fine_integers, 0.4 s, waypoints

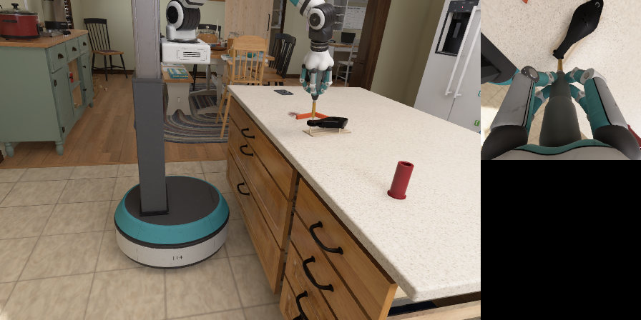R 502 -446 950, 18 20 -96, -5 -98 -21, 22, tips 0 -23 146, 21 -6 146, 10 14 146, -9 13 146, -18 -6 146. Base. Camera -65 -1516 1184, 25 88 -41, 97 -24 6
50204,-44572,94986,-29230,1040,-2572,2192,0,-2288,14569,2101,-626,14593,1042,1411,14577,-950,1343,14615,-1822,-581,14570,0,0,0

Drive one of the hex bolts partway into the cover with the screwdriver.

50845,-44648,94791,-29230,1040,-2575,691,300,616,12668,-2298,289,10690,-1343,-2152,10888,850,-1157,12415,2469,447,10467,-4,9,0
